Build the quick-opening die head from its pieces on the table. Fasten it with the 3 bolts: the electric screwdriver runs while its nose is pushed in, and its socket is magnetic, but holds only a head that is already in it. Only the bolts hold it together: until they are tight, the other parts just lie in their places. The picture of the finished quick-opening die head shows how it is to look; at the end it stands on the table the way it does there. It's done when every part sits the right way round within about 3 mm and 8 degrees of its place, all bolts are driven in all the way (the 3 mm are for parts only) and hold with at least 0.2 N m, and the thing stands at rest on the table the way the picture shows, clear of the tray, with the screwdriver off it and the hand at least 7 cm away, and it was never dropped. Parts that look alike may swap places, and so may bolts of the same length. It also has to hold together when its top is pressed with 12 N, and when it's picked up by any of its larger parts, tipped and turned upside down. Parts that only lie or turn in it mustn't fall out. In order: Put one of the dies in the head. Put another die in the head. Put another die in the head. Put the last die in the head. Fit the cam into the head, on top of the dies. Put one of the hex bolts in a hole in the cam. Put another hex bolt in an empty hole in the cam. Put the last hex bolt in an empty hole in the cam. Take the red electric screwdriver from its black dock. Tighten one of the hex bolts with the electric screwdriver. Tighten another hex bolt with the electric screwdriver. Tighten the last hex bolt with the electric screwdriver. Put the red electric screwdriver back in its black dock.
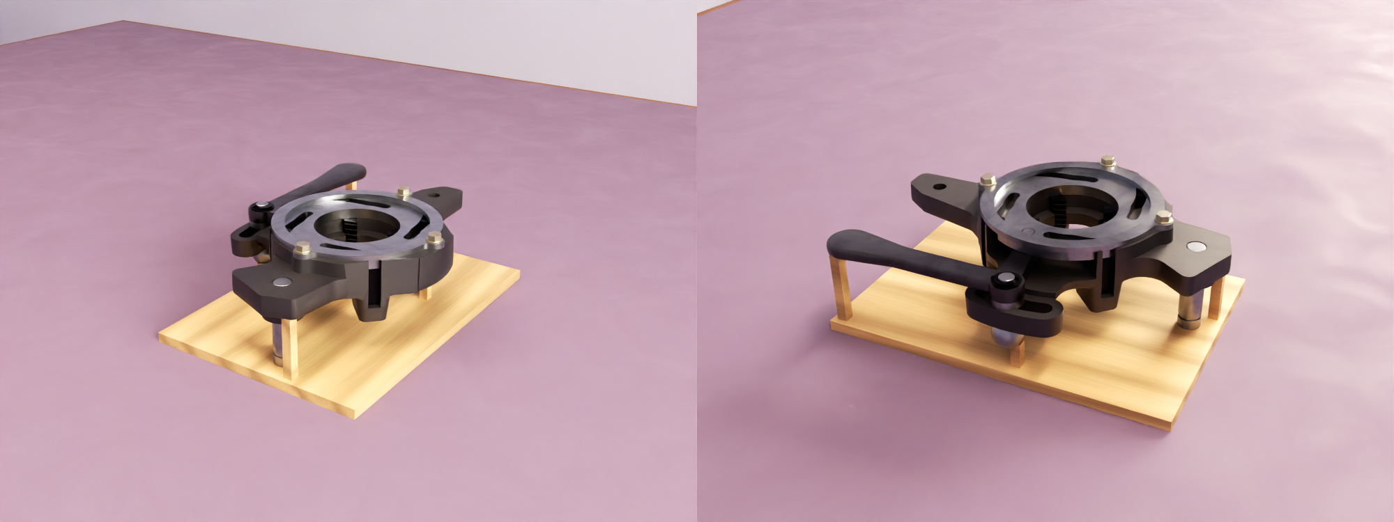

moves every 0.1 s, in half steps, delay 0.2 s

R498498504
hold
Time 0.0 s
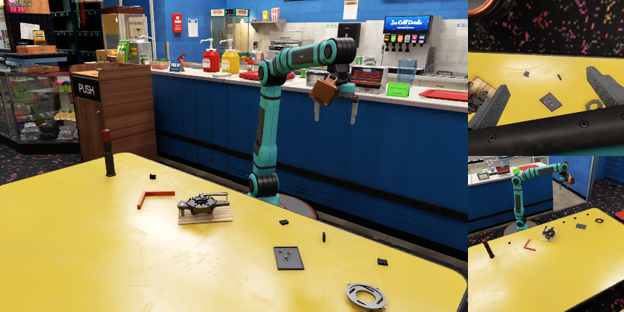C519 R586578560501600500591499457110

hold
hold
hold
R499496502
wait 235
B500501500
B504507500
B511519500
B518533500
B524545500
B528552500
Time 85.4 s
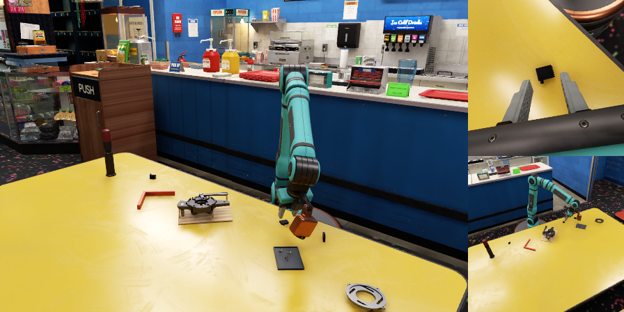C519 R546658541487589544596500528040

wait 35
R498500504
R495508507500498500500
R491520511
R487530516498496499500
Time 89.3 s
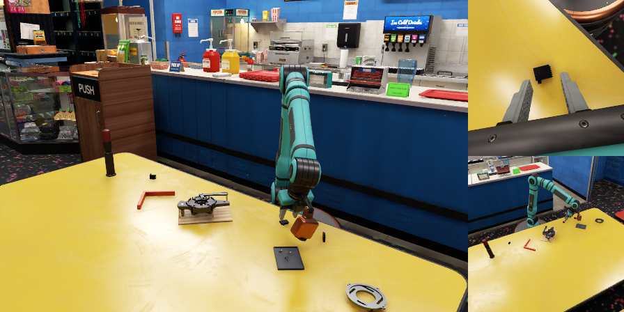C519 R547659541487589544596499528040

R486536518498496499500
R487530516
R493522512
R494512508499498502500
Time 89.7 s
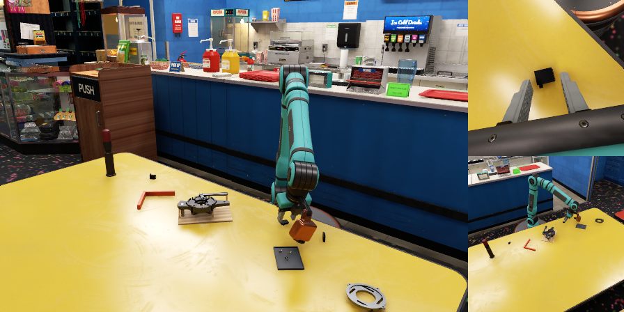C519 R545663543487589544595499530040

hold
hold
hold
R499498502500500500460
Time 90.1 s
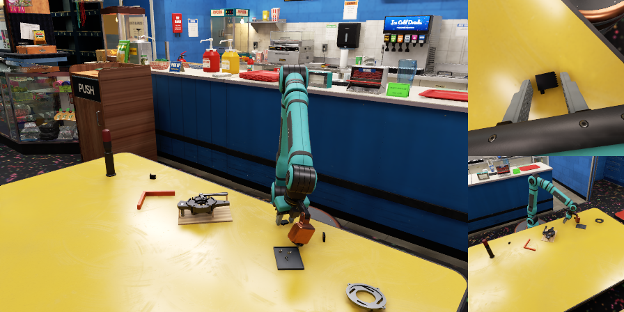C519 R544666544486589544595500531040

hold
hold
hold
hold
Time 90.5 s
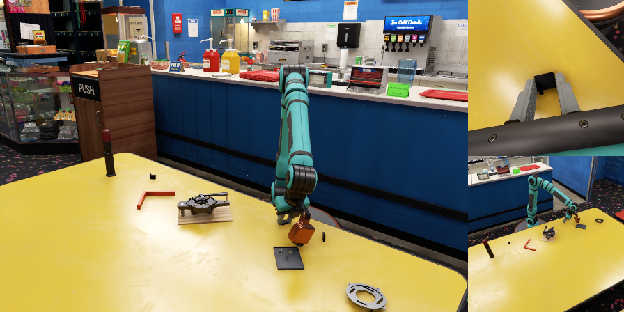C519 R544666544486589544595500531028

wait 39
R499492502
R499478502
R495456502498500499500
R486424507493502497500
R470402516485504494500
R446394530472506490500
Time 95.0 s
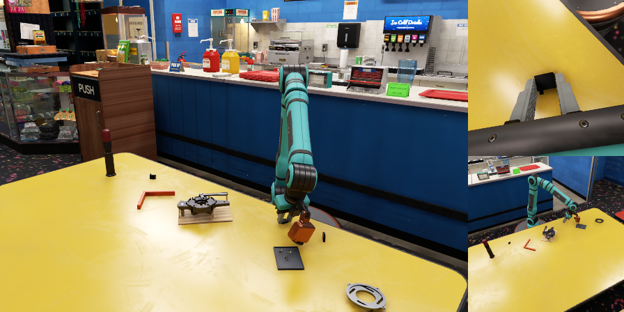C519 R544664544486589544595500531028

R423402544460508488500
R403420557448510485500
R390438567440512484500
R384452571435512484500
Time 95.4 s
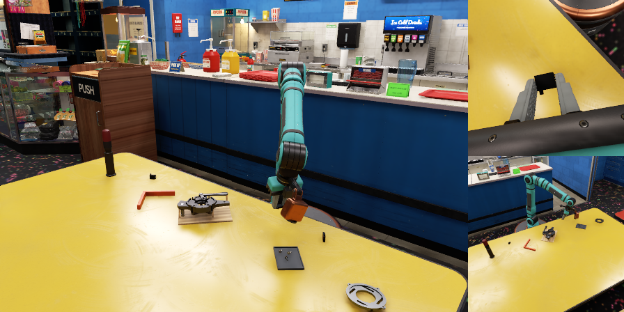C519 R538649547491594533596499529028

R382462570433514485500
R385472567434514488500
R388478566437514489500
R391488563438512492500
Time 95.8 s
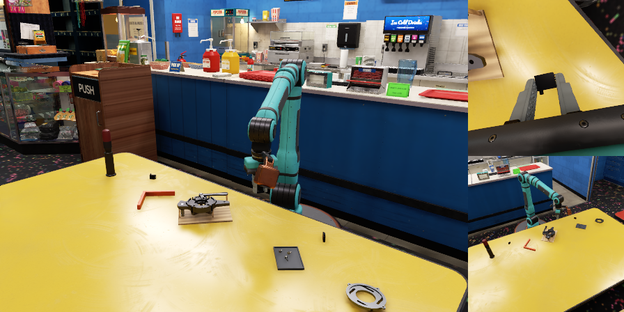C519 R521641557501600502597499523028

R395498560440512493500
R396508558440512493500
R396516558442512493500
R393522560441512495500
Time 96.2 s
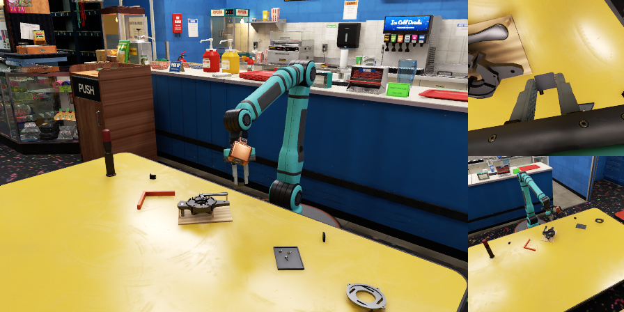C519 R502638568506593465599499516028

R395526560441512495500
R395530560441514495500
R397538559443514496500
R400548558445514497500
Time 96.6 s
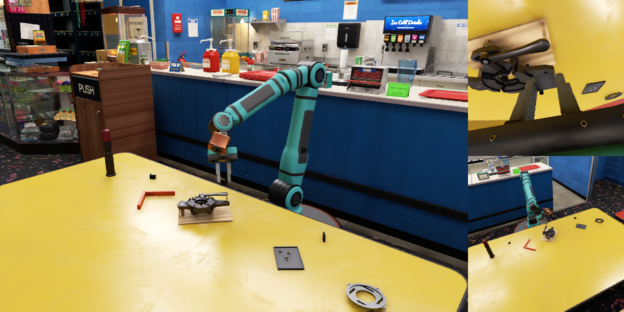C519 R488641576507580441599500511028

R421564549457510499500
R447580534470508500500
R473586519
R490584509
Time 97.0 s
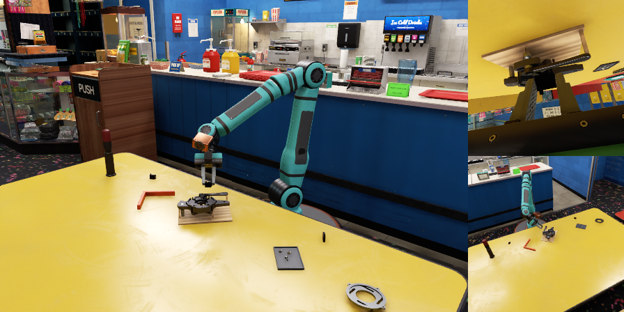C519 R473648585503560420600500504028

R496566505498500499500
R499546502
R502526501
R504512502500500500515
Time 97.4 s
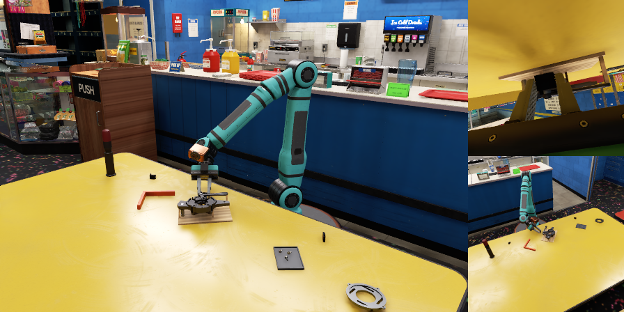C519 R469660587502554416600501502028

R502504501500500500512
R502500501
hold
hold
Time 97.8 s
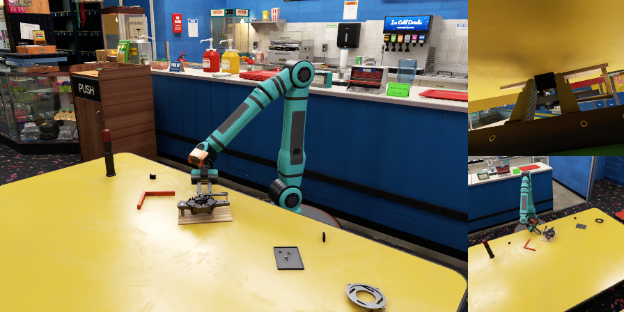C519 R469664587502554416600500502028

hold
hold
hold
hold
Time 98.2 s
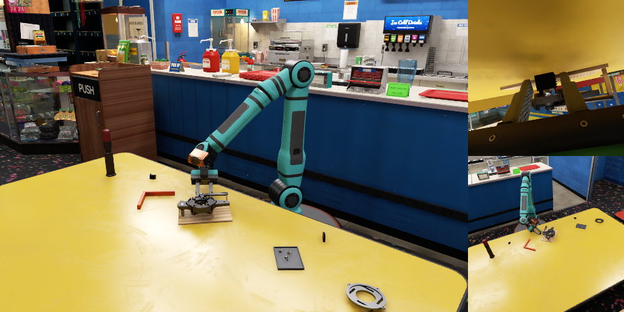C519 R469664587502554416600500503040

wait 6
R502492501
R502478501
R502464501502496501500
R501454503508486501500
R503456503518470503500
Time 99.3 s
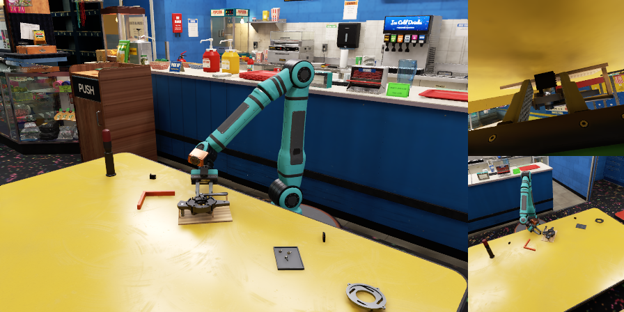C519 R469664587502554416600500503040

R501468503532448507500
R502482501543430511480
R500492500551418519500
R500496500553412524500
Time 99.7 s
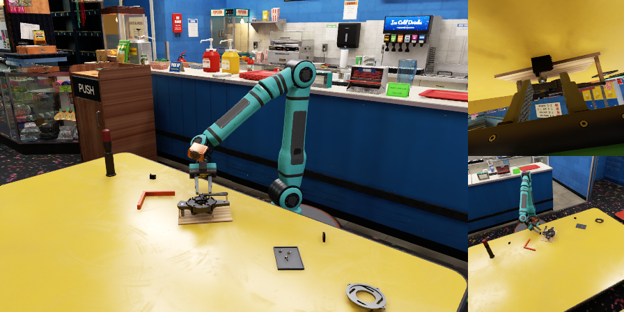C519 R469657587511560421599501515040

R499496502550410530500
R499496502546408534500
R499496502541408541500
R500496500537408546500
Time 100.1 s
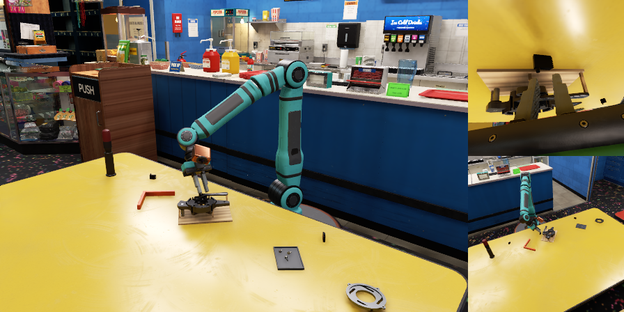C519 R469657587532580450583502556020

R500496500531408552500
R500496500523410553500
R500496500517414553500
R502498501511422548500
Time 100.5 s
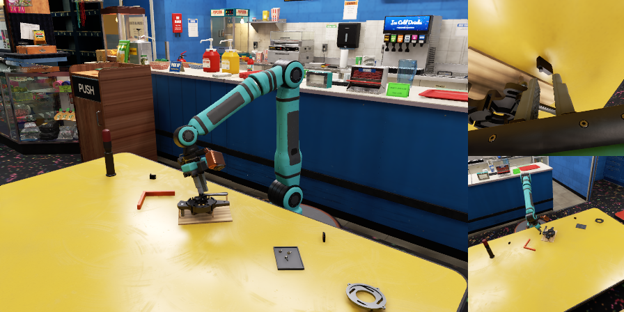C519 R469657587528595484547502588020

R500508500507442535500
R500514500502462522500
R500514500502482512500
hold
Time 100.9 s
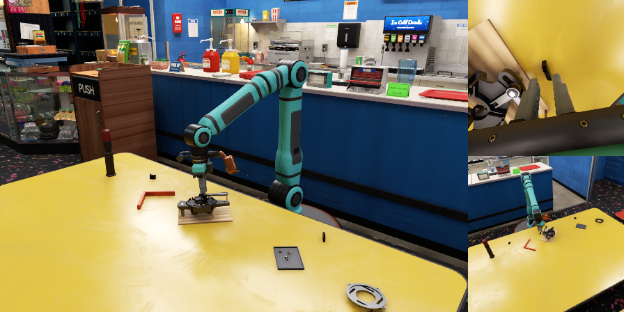C519 R469657587505600499505501600020

hold
hold
R502498501
hold
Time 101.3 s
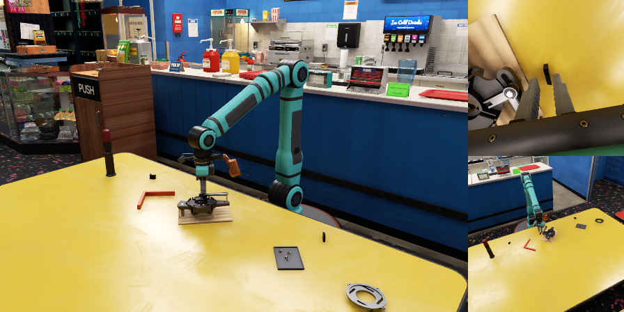C519 R469659587500600500497500600020

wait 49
R498502504
R496506505497502501500
R495512507
R498514506
R500512504
